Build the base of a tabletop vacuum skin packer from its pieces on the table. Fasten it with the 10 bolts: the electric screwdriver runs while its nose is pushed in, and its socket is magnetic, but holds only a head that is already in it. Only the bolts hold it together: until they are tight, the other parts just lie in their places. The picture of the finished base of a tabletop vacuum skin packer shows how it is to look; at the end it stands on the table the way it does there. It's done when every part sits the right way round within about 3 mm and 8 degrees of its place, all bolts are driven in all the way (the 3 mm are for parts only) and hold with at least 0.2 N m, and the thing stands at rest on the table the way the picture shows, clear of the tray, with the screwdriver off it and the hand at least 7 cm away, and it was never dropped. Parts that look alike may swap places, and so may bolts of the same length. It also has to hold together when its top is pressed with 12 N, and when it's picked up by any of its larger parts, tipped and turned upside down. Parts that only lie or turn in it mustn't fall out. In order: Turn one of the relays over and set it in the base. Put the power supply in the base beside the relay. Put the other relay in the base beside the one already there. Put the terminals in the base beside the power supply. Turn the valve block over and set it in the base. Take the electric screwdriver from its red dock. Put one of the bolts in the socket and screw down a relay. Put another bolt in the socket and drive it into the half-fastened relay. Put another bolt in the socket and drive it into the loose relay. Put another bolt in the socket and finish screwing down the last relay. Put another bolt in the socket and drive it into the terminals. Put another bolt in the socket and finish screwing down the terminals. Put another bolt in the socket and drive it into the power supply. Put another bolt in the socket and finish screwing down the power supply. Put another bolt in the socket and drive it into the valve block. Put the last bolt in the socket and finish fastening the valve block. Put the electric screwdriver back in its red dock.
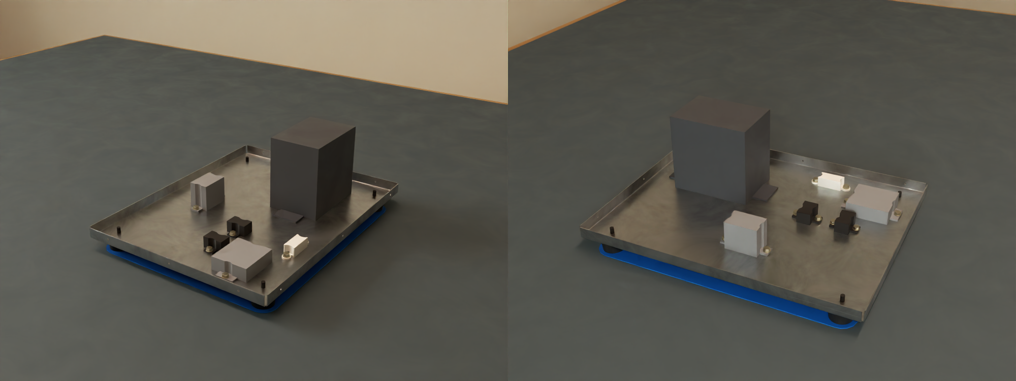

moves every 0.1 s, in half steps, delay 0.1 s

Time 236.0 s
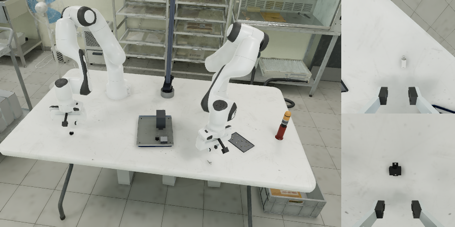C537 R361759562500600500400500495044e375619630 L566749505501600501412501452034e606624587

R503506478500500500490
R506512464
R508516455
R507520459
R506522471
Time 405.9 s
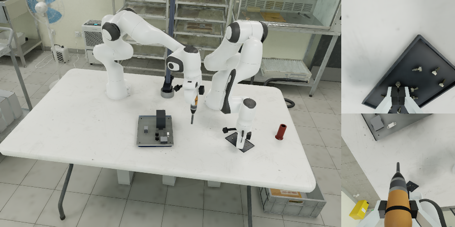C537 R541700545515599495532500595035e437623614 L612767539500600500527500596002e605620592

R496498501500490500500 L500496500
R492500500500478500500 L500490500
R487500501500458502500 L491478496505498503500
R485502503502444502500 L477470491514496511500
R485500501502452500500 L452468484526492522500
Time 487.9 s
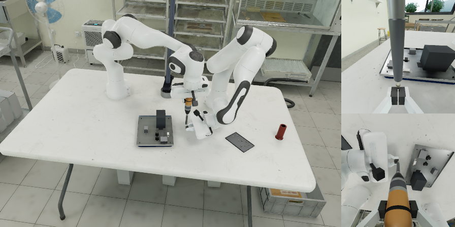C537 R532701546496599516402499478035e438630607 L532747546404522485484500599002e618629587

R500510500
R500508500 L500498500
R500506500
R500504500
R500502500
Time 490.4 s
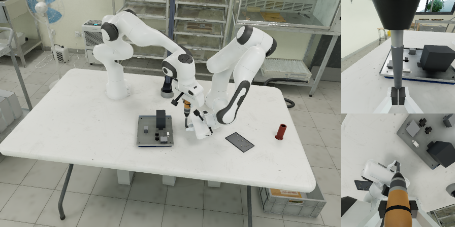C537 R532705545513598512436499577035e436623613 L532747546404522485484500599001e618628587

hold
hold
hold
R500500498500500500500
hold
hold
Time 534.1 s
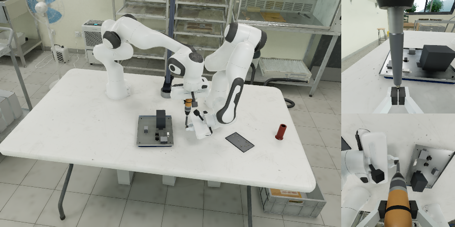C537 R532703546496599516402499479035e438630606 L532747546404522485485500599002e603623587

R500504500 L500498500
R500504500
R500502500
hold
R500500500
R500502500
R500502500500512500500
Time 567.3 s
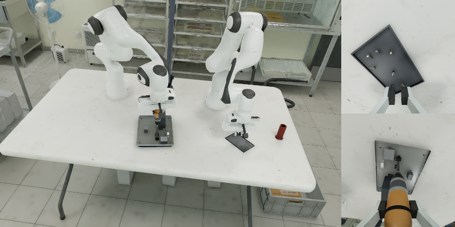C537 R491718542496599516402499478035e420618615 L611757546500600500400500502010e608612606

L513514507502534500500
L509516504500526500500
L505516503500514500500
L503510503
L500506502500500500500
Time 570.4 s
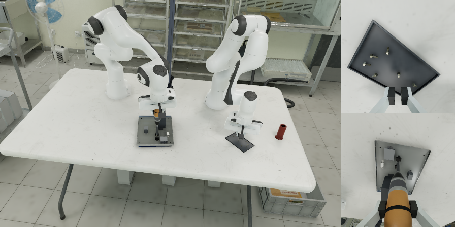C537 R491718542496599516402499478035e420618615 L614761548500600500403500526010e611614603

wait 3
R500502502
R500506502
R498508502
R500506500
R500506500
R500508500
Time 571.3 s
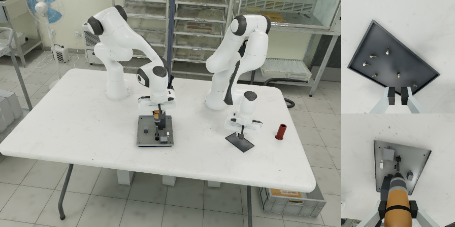C537 R491720543496599516402499478035e420618614 L614761548500600500403500526010e611614603

R500508500
hold
R500502500
R500502500
R500504500
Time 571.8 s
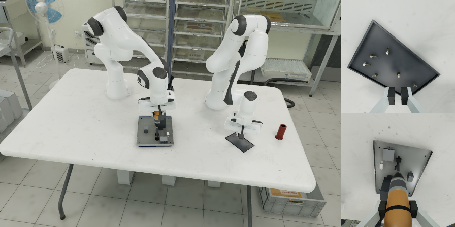C537 R491722543496599516402499478035e420619614 L614761548500600500403500526010e611614603

R500502500
R500502500
R500502500
hold
hold
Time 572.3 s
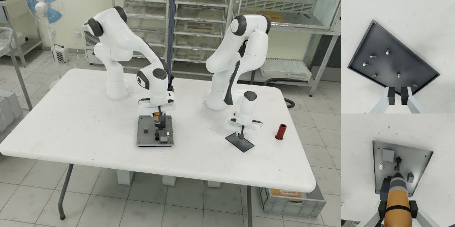C537 R491723543496599516402499478035e420619613 L614761548500600500403500526010e611614603

R500498500
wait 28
R500500500
R500506500
R500510500
R500510500
R500510500
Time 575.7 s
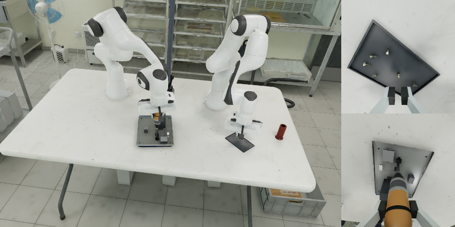C537 R491724542496599516402499478035e420620612 L614761548500600500403500526010e611614603

hold
hold
hold
R500508502
hold
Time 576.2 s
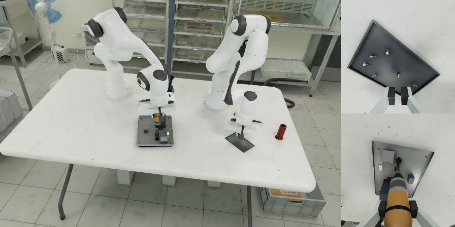C537 R491725542495599516402499478035e420620612 L614761548500600500403500526010e611614603

hold
R498508502
hold
hold
R500508502
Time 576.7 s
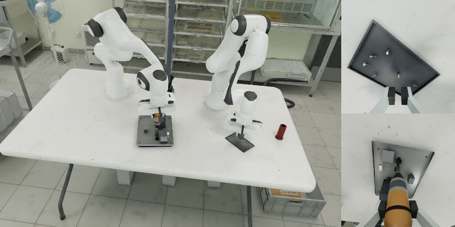C537 R491725542496599516402499478035e420620612 L614761548500600500403500526010e611614603

R500510502
hold
hold
hold
hold
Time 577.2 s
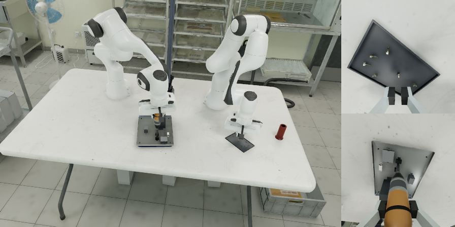C537 R491725543495599516402499478035e420620612 L614761548500600500403500526010e611614603

hold
hold
R498510502
hold
hold
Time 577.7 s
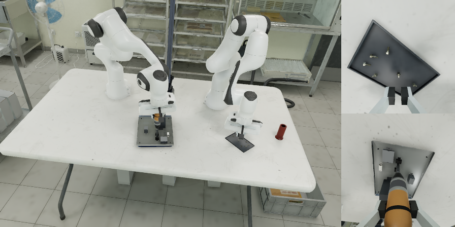C537 R491725542496599516402499478035e420620612 L614761548500600500403500526010e611614603

hold
R500508502
hold
hold
hold
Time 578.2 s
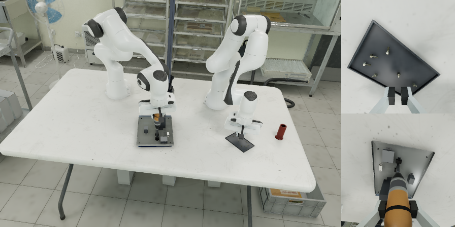C537 R491725543495599516402499478035e420620612 L614761548500600500403500526010e611614603

R498510502
hold
hold
hold
hold
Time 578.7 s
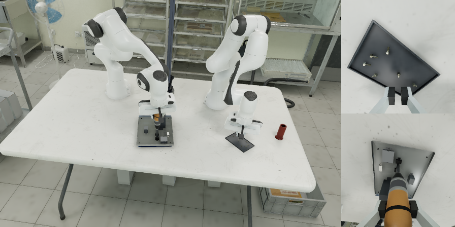C537 R491726542496599516402499478035e420620612 L614761548500600500403500526010e611614603

hold
hold
R500508502
hold
hold
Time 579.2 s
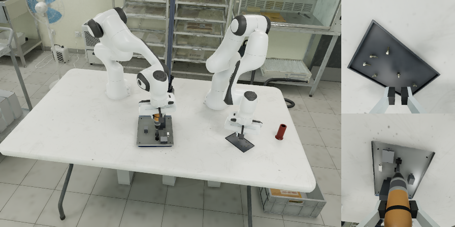C537 R491726543495599516402499478035e420620612 L614761548500600500403500526010e611614603

R500510502
hold
R498508502
hold
hold
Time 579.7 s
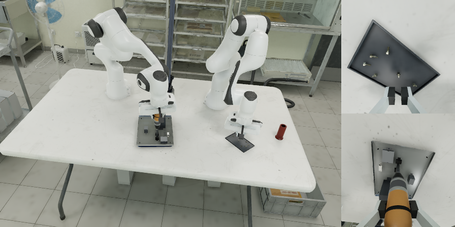C537 R491726542496599516402499478035e420620612 L614761548500600500403500526010e611614603

R500508502
hold
hold
hold
hold
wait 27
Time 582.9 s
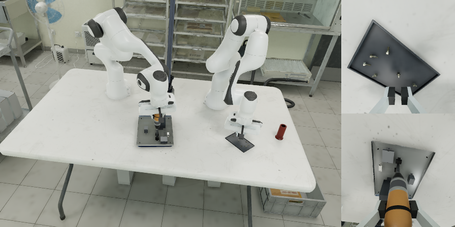C537 R491726542495599516402499478035e420620612 L614761548500600500403500526010e611614603

hold
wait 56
R500506502 L498506500500498500500
R500502502 L498516500500496500500
R500496502 L498522500500496500500
R498492502 L498522500
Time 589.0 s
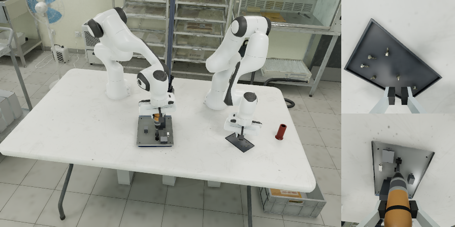C537 R491725543495599516402499478035e420620612 L613764548500600501403500524010e612616600

R500484502 L498518500
R500472502502500500500 L498514502
R502468502 L500508500
R500474502 L500504500
R500484502 L500502500
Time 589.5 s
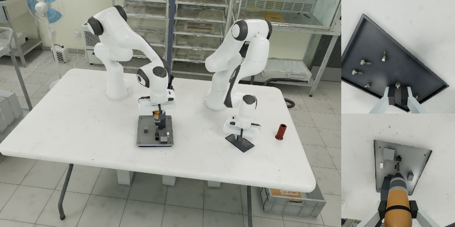C537 R491720543496599516402499478035e420618615 L613767548500600500403500523010e612618597

hold
hold
R500498500
hold
Re495502497 Le513502505
hold
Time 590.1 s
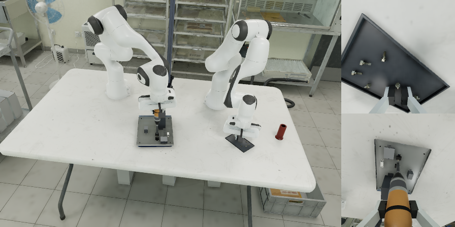C537 R491719543496599516402499478035e419618615 L613767548500600500403500524010e613618597

L500500500500498500500
hold
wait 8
L500500500500500500490
hold
hold
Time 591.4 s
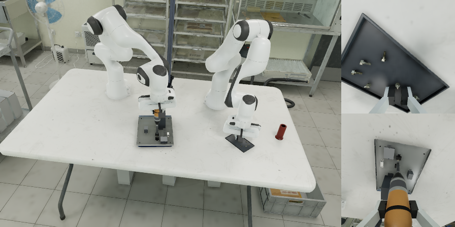C537 R491719543496599516402499478035e419618615 L613767548500600500403500523010e614619597

hold
hold
hold
hold
hold
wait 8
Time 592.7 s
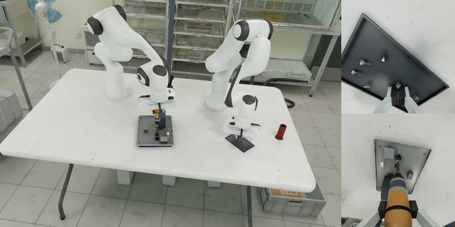C537 R491719543496599516402499478035e419618615 L613767548500600500403500523002e614619597

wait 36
R502498500
R516492501 L500496498
R534482503 L500490498
R563468503 L497480497500490500500
R579460503 L491474494500478500500
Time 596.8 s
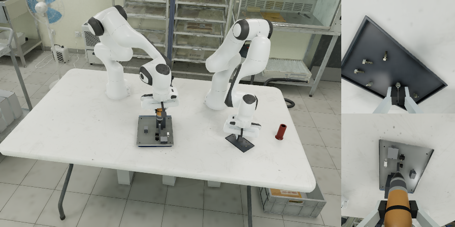C537 R498715544496599516402499479035e421619614 L613765547500600500402500520002e613617599

R558470504 L482476488500458500500
R524486501 L473482484502438500500
L465488480502422500500
L462492478500416500500
L460494477500414500500
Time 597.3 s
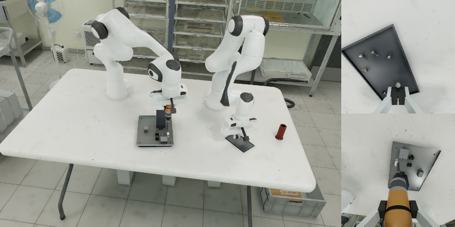C537 R506712544496599516402499478035e424621612 L605761543499600501408500460002e606615600

L458494477500412498500
L458492479500410500500
L457492483500410500500
L454492484503412505500
L452494486505414507500
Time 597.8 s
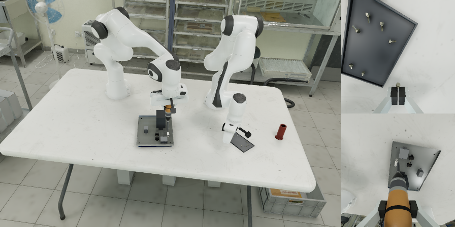C537 R506712544496599516402499478035e424621612 L594759537498600501471501404002e598614599

L454494486506412511500
R502498500 L452494488505412515500
R506496501 L453494490506414518500
R512494503 L453494492510416521500
R518492502 L453492492513418525500
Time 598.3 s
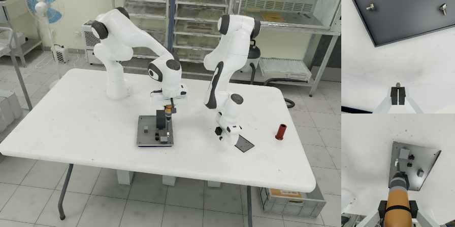C537 R507711544496599516402499478035e425621612 L581757534483598500551509414002e595614598

R520492500 L452492494516420528500
R518492502 L454492496519422527500
R514492501 L455492499523422527500e495502497
R515490499 L455494501527426526500
R516490499 L456494503529428527500
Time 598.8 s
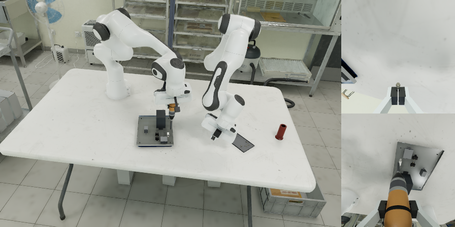C537 R511709545496599516402499479035e426622611 L569755533461592497588536469002e595615598

R518490502 L458492505533432526500
R518490502 L460492504535434526500
R516490501 L462492504535438526500
R516490501 L464494507538442524500
R516490501 L466494507538448524500
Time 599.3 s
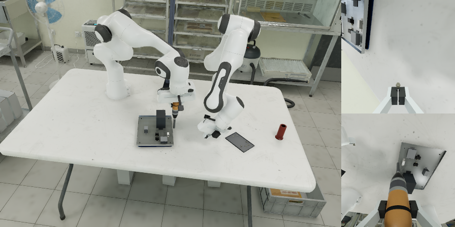C537 R516707545495599516402499479035e428623610 L558753535443582495574554539002e595615597

R514492501 L468494507538452524500
R515492499 L472494508538454524500
R515492499 L474494509536458524500
R514492503 L476494509534462524500
R512492503 L478494510532466523500
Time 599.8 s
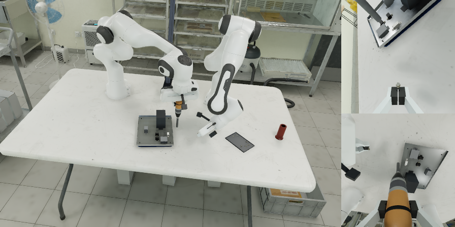C537 R520705545495599516402499479035e431625609 L549751537427568493531542585002e596616596

R510492500 L478496510530468521500
R510494500 L478496508530472521500
R510494500 L479496510528478520500
R510496500 L479494510524482522500e518508492
R508496500 L478492510522484523500
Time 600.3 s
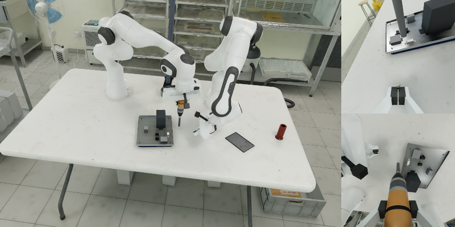C537 R523704545496599516402499478035e432626608 L543750539417556491502519598002e598617594

R508496500 L478492510521484527500
R510494500 L474492515516488528500
R510494500 L470492516512490531500
R510494502 L468490516508494530500
R510494502 L472492516506494528500
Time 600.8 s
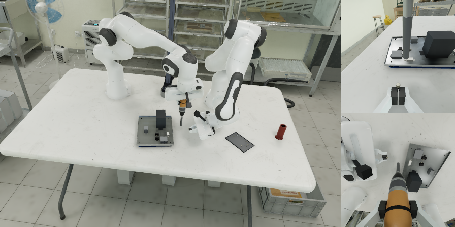C537 R525703545496599516402499479035e434627608 L535748543407534488488503599002e603621590

R512492503 L479494514503496523500
R512492501 L485496511501500516500
R510494500 L493496505500500510500
R508496500
R508494500 L500500500500500500500
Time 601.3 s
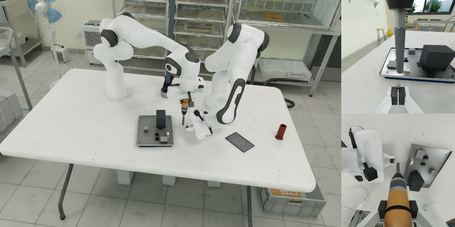C537 R528702546496599516402499478035e435628607 L532746545403522486486500599002e606624587

R508494502
R508494502 L500500500500498500500
R506496499
R506496499
R506496499
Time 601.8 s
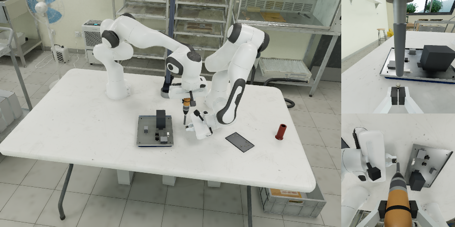C537 R530701546496599516402499479035e436629607 L532747545403522486485500599002e606624587

R508494502
R506494501
R506494501
R506494499
hold
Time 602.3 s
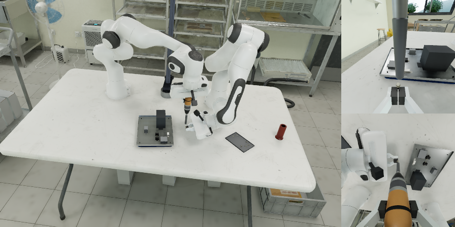C537 R532700546496599516402499478035e438630607 L532747545403522486485500599002e606624587

R502498500
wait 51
R500502498
R499506496
R499510496
R500512498
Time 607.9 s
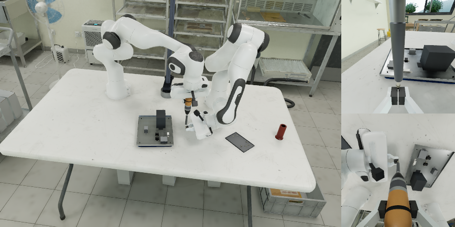C537 R532701545496599516402499479035e438630606 L532747545403522486485500599002e606624587

R500512500
R500508500
R500504500
hold
R500500500
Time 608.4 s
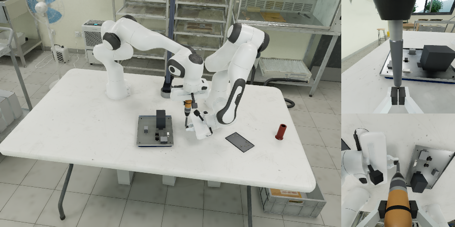C537 R532704545496599516402499479035e438631605 L532747545403522486485500599002e606624587

R500500500
R500502500
R500502500
R500502500500510500500
R500500500500526500500
R500500500500534500500
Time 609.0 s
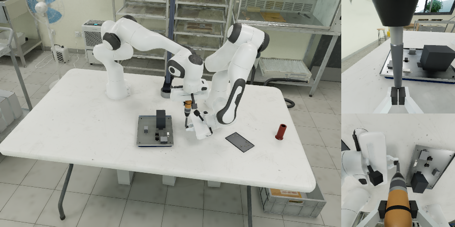C537 R532705545497599517401499484035e438630606 L532747545403522486485500599002e606624587

R500500500500536500500
R502500498500538500500
R500500500500538500500
R500500500500536500500
R500500500500536500500 L500498500
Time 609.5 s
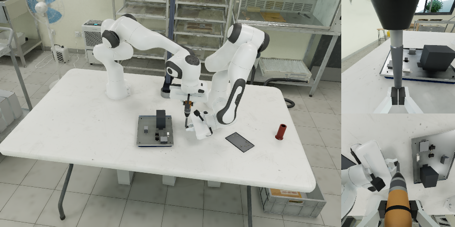C537 R532705546503599516402499520035e437628608 L532747545403522486485500599001e606624587

R500502498500538500500
R500502500500538500500
R500500500500536500500
R500500500500536500500
R500500500500536500500
